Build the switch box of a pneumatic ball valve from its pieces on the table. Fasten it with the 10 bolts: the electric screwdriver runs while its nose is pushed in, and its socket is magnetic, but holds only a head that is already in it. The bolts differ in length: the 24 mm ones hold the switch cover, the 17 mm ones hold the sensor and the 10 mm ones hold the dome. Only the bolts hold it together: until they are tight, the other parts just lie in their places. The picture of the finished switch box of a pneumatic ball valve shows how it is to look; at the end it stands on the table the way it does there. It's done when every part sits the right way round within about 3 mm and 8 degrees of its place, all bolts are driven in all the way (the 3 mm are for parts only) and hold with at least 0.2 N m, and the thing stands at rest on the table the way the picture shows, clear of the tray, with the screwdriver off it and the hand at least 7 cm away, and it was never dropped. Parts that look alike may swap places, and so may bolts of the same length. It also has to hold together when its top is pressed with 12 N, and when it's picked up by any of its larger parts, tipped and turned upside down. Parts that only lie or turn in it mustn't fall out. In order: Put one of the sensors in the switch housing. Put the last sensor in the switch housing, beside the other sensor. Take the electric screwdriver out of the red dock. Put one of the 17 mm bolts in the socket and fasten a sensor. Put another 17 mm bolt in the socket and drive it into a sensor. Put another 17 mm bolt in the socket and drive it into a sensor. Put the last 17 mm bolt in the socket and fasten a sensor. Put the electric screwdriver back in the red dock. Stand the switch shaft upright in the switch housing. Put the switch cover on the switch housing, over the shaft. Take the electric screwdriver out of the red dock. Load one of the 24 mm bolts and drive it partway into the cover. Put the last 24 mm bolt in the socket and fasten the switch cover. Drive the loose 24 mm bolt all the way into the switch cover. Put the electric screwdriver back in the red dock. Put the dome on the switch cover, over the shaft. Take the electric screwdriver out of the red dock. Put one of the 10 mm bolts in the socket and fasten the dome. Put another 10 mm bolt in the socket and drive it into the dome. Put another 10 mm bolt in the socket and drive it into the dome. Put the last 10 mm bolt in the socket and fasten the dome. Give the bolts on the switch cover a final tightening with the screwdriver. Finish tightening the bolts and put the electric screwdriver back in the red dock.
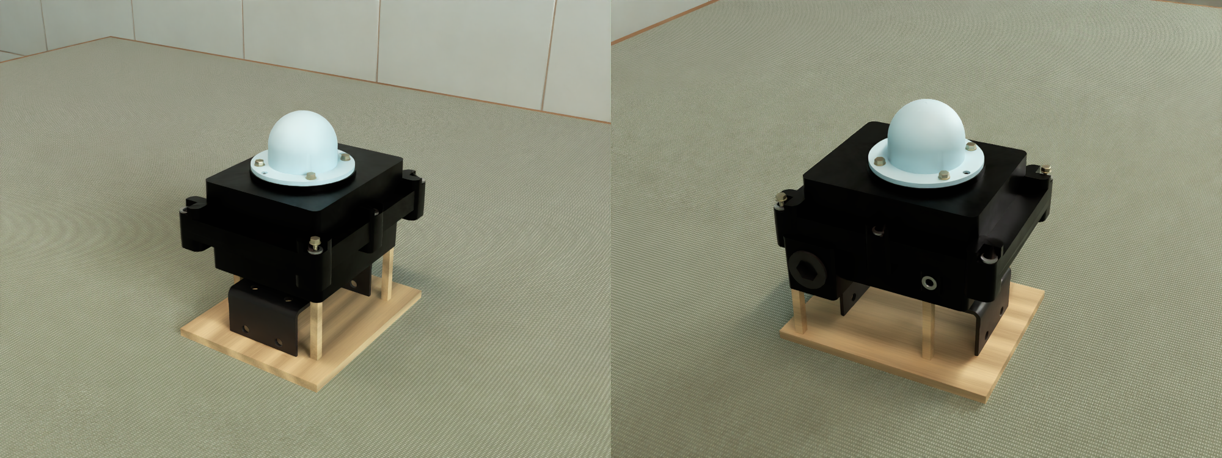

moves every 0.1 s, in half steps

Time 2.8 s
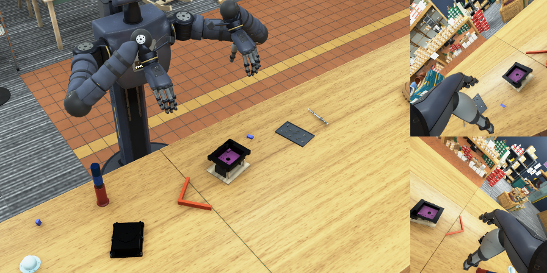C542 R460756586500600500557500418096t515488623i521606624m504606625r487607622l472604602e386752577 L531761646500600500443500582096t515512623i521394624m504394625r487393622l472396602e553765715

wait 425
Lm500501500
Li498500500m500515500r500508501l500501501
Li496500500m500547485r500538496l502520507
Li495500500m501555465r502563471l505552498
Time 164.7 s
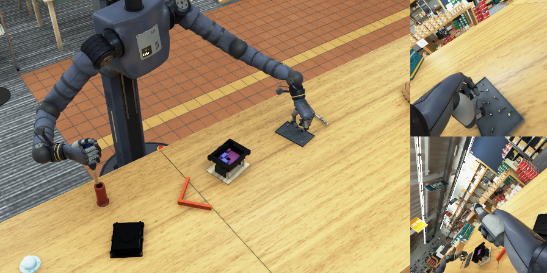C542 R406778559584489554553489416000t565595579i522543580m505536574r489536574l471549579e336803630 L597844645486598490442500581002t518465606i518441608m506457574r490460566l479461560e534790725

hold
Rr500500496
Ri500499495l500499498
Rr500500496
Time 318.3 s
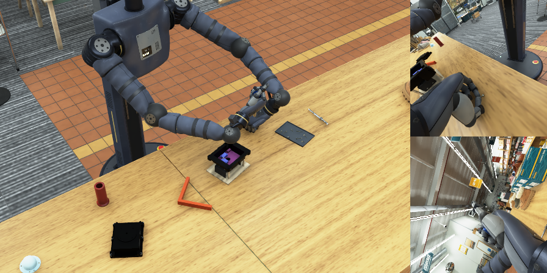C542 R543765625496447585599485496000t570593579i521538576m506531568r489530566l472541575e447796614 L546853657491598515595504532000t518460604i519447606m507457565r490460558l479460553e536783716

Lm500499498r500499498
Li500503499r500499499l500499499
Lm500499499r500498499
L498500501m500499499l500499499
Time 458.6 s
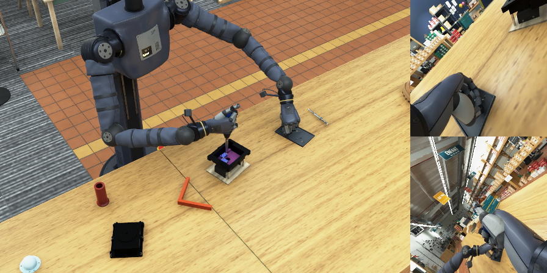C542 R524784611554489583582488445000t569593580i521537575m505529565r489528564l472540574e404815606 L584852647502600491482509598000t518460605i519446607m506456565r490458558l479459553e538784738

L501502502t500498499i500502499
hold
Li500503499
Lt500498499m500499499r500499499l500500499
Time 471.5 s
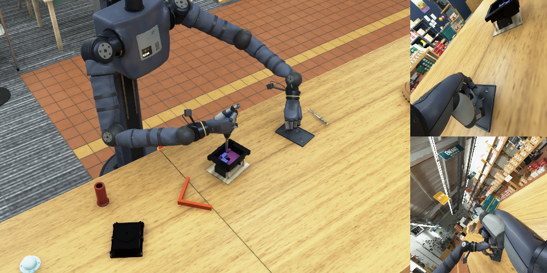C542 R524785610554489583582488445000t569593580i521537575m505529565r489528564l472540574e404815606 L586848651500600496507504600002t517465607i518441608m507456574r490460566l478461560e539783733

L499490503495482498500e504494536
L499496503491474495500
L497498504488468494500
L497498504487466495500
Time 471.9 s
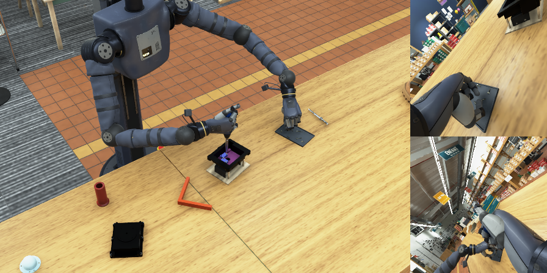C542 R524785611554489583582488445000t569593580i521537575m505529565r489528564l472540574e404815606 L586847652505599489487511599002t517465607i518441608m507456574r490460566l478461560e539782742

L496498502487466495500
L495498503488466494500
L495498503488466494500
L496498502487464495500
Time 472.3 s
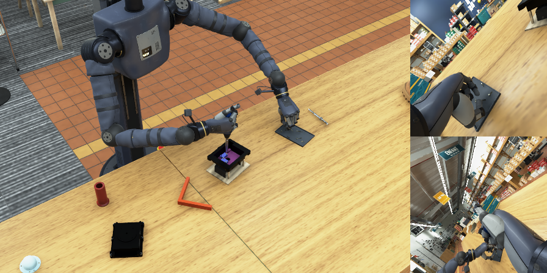C542 R524785611554489583582488445000t569593580i521537575m505529565r489528564l472540574e404815606 L586847652513598483463521591002t517465607i518441608m507456574r490460566l478461560e538782750

L496498500487464495500
L496500500487466495500
L496500500486466493500
L498500501488464493500
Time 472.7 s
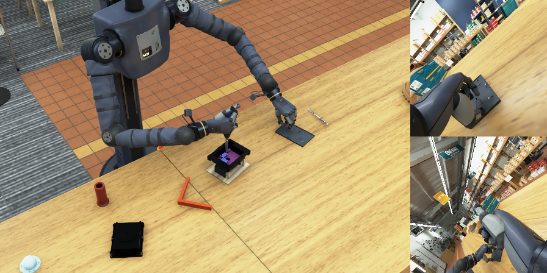C542 R524785611554489583582488445000t569593580i521537575m505529565r489528564l472540574e404815606 L585847652522595477442531575002t517465607i518441608m507456574r490460566l478461560e532791754

L499498503488464494500
L499498503488464494500
L498500501488464493500
L498502501488466493500
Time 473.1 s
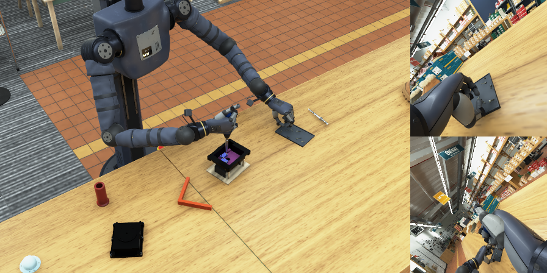C542 R524785611554489583582488445000t569593580i521537575m505529565r489528564l472540574e404815606 L585846652532592476426540554002t517465607i518441608m507456574r490460566l478461560e522804752

L498500501490466494500
L497500499490464494500
L497500499488464494500
L497502499488466494500
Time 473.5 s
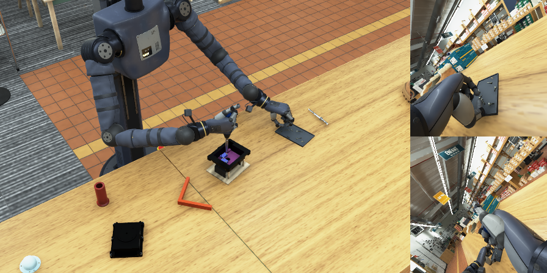C542 R524785611554489583582488445000t569593580i521537575m505529565r489528564l472540574e404815606 L585846652542588478417547530002t517465607i518441608m507456574r490460566l478461560e512814745

L497502499489466496500
L496500497490464498500
L496500497491464504500
L499498498494466510500
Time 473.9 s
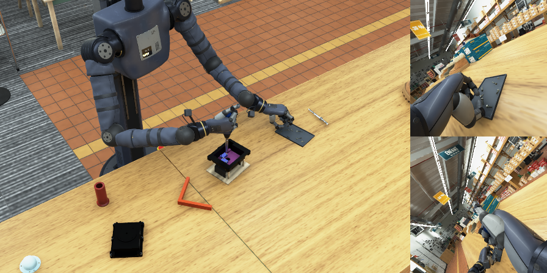C542 R524785611554489583582488445000t569593580i521537575m505529565r489528564l472540574e404815606 L585846652546587483412547503002t517465607i518441608m507456574r490460566l478461560e505819735

L499498498493466512500
L499498498492466511500e494498450
L499498498492466511500e503490454
L501498497493466512500e516482459
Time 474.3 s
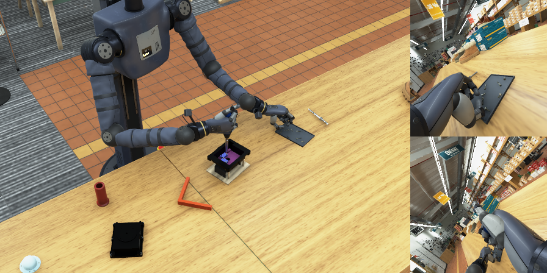C542 R524784611554489583582488445000t569593580i521537575m505529565r489528564l472540574e404815606 L585846652542590488411538477002t517465607i518441608m507456574r490460566l478461560e504818725

L501500497493466512500e527478463
L502498499493466512500
L501496502493466512500e508482456
L498496501493466512500
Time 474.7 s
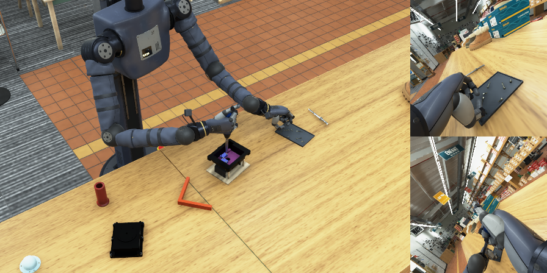C542 R524784610554489583582488445000t569593580i521537575m505529565r489528564l472540574e404815606 L585846652536593493417528452002t517465607i518441608m507456574r490460566l478461560e507814716

L500496500493466512500
L499498498493466512500
L499500498493466512500
L500500500493466512500
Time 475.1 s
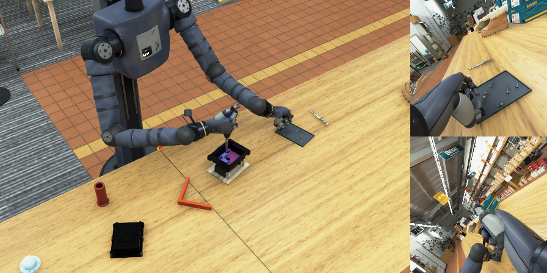C542 R524785610554489583582488445000t569593580i521537575m505529565r489528564l472540574e404815606 L585846652528596495430517431002t517465607i518441608m507456574r490460566l478461560e508810705

L500498500493466512500
L500496500492468511500
L500496500492468511500
L501498502493466512500
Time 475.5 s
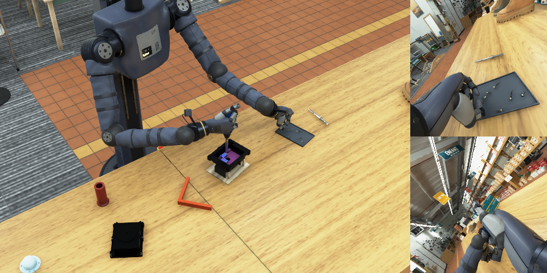C542 R524785611554489583582488445000t569593580i521537575m505529565r489528564l472540574e404815606 L585846652521598495448507415002t517465607i518441608m507456574r490460566l478461560e509803696

L500500500493468512500e524456471
L501502502494472510500
L502510504496482506500
L498520501497492504500
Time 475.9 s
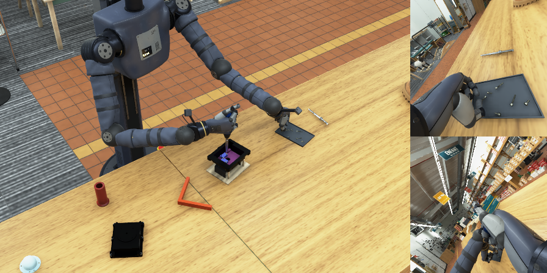C542 R524785611554489583582488445000t569593580i521537575m505529565r489528564l472540574e404815606 L585848652516599495464501407002t517465607i518441608m507456574r490460566l478461560e513795691

L498514501
L498504501
L498500501500500500500
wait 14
L500500500500502500500
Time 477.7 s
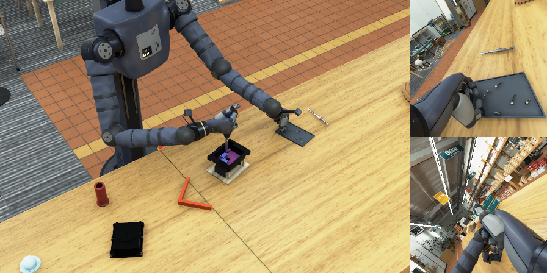C542 R524785611554489583582488445000t569593580i521537575m505529565r489528564l472540574e404815606 L584849652516599494465500406002t517465607i518441608m507456574r490460566l478461560e513795690

L502502499500504500500
L502506499499506498500
L500510500499506498500
L497514499
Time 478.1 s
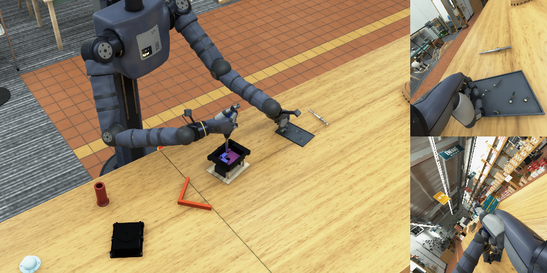C542 R524785611554489583582488445000t569593580i521537575m505529565r489528564l472540574e404815606 L584850652516598494461500408002t517465607i518441608m507456574r490460566l478461560e513796691

L499514498500502500500
L497510499
L498506501
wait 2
Li500501500
Lt500498499i500503499m500500499r500499499l501499499
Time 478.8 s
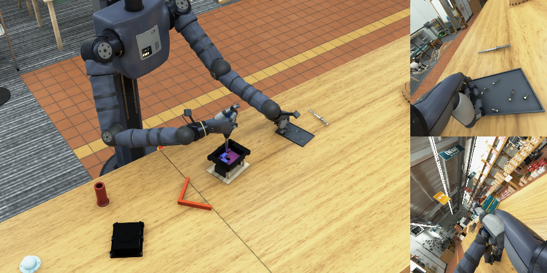C542 R524784611554489583582488445000t569593580i521537575m505529565r489528564l472540574e404815606 L584852651517598493460500408001t517465606i518441608m507456574r490460566l478461560e513796691

Lt501495498i501505498m500500497r500500497l501500497
Li501505498
Lm500500497r500500497l501500497
L499498503t500498499i500502499m500500497r500500497l501500497
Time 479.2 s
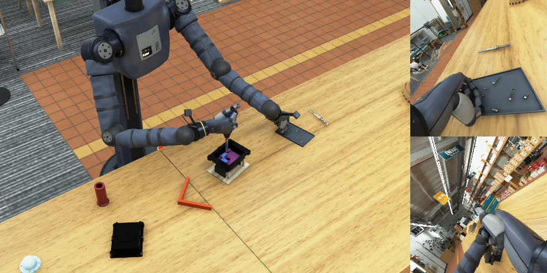C542 R524785611554489583582488445000t569593580i521537575m505529565r489528564l472540574e404815606 L584852652516598493460500408000t518460604i519446606m507456571r490460562l479461556e513796691

L498502501i500502500m500500497r500500497
Lt500498500m500500497r500500497l500500498
L500502500i500502500m500500497r500500497l500500498
Lt500497500i500503500m500500497
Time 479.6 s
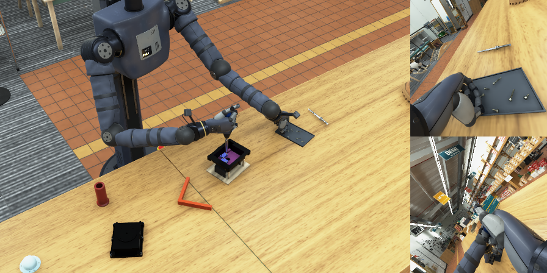C542 R524784611554489583582488445000t569593580i521537575m505529565r489528564l472540574e404815606 L584852652516598493460500408000t518460604i519446606m507456567r491460559l479461553e513796691

Lt500497499m500500497r499499498l500499498
Li501503499m500500497
Lt500496498i501504498m500499498
L500502500m500499498r500499499l500499499
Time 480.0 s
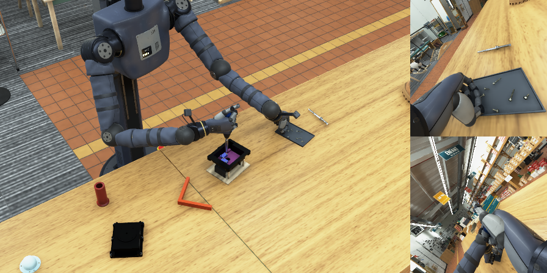C542 R524784611554489583582488445000t569593580i521537575m505529565r489528564l472540574e404815606 L584852652516598493460500408000t518460605i519447607m507455563r490459557l479460552e513796691

hold
Lr500499499l500499499
Lr500498499
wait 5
L500496500
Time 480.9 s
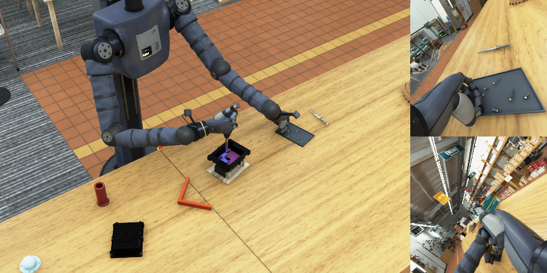C542 R524784611554489583582488445000t569593580i521537575m505529565r489528564l472540574e404815606 L584852652516598493460500408000t518460605i519447607m507455562r490457556l478459551e513796691

L499492498
L499486498
L500482500
L501480502
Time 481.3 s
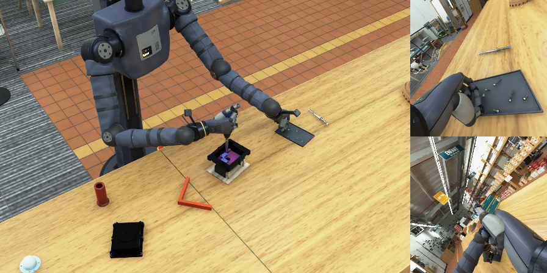C542 R524784610554489583582488445000t569593580i521537575m505529565r489528564l472540574e404815606 L584849651516598493460500408000t518460605i519447607m507455562r490457556l478459551e513796691

L503480501
L500486500
L500492500
hold
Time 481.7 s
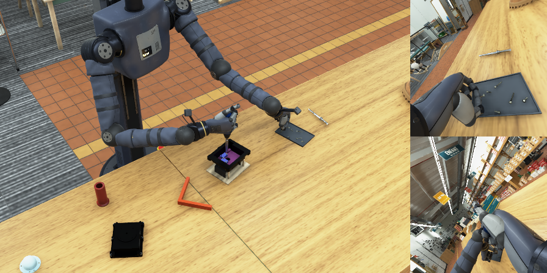C542 R524785610554489583582488445000t569593580i521537575m505529565r489528564l472540574e404815606 L585847651516598493460500408000t518460605i519447607m507455562r490457556l478459551e513796692

hold
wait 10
Lt501496499
hold
hold
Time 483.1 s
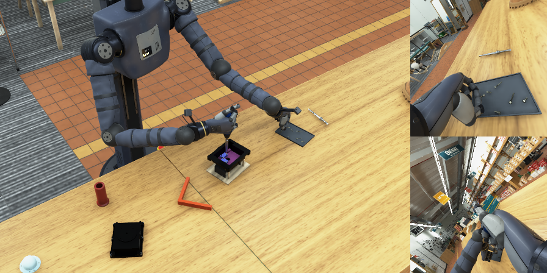C542 R524785611554489583582488445000t569593580i521537575m505529565r489528564l472540574e404815606 L585847651516598493460500408000t518459605i519447607m507455562r490457556l478459551e513796692

hold
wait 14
L500496500
R501490502500500500500 L499484503497502499500
R503484501 L497472504493506499500e501522526
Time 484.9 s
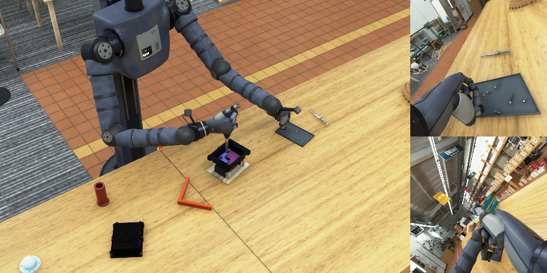C542 R524784610554488583582488445000t569593580i521537575m505529565r489528564l472540574e404815606 L585845651516598493460500408000t518459605i519447607m507455562r490457556l478459551e513797692

R503482501500498500500 L490472502487514500500
R504482503502498499500 L487472500479522499500
R504482503504498500500 L482474500477524498500
R506478504506496499500 L479474499476526496500
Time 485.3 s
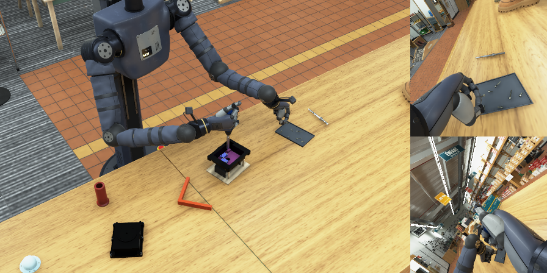C542 R525780611553486584583489446000t569593580i521537575m505529565r489528564l472540574e406814605 L582839651515596477447488416000t518459605i519447607m507455562r490457556l478459551e510806702

R512476506506496499500 L478478500476526496500
R516474506508496498500 L477482502475526499500
R519476507508494498500 L476484500475526499500e490528558
R519476507510494498500 L476486500474526497500e500522566
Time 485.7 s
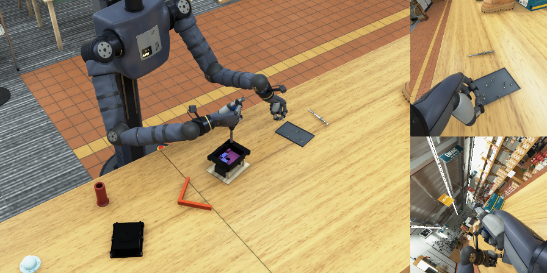C542 R528775612549480585585491448000t569593580i521537575m505529565r489528564l472540574e411812605 L577834650511590457431476431000t518459605i519447607m507455562r490457556l478459551e507814713

R519476508510494498500 L478488500474528497500e502518565
R520480510510494498500 L478488500475528499500
R521478512510494498500 L477488498475526499500
R520478510511494499500 L477490498475526499500
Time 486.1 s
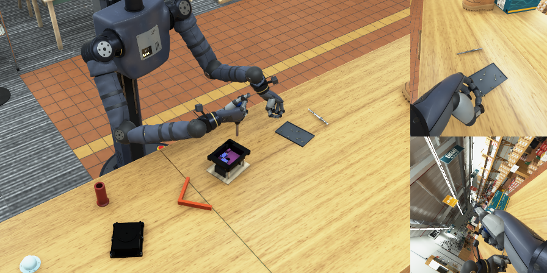C542 R533770614545472585587493452000t569593580i521537575m505529565r489528564l472540574e417812607 L571831649502580440419466452000t518459605i519447607m507455562r490457556l478459551e505818725

R518478509511494499500 L477490498476526496500
R519482508512494497500 L476492496476526496500
R522484509512494497500 L476492496475526499500e486510546
R523486511510494498500 L476492496475526499500
